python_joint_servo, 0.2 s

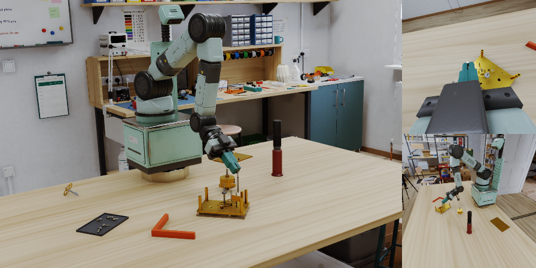R joints -13 49 -3 141 7 -64 4, 455 23 135, 81 2 -59, 3 -100 1, 3. Camera 1736 -913 624, -82 52 -23, 54 84 -4
arm.servo_j([-0.225, 0.857, -0.056, 2.467, 0.114, -1.117, 0.071])
arm.gripper.move(0.003)

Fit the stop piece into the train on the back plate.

arm.servo_j([-0.224, 0.930, -0.050, 2.437, 0.116, -1.156, 0.078])
arm.gripper.move(0.000)
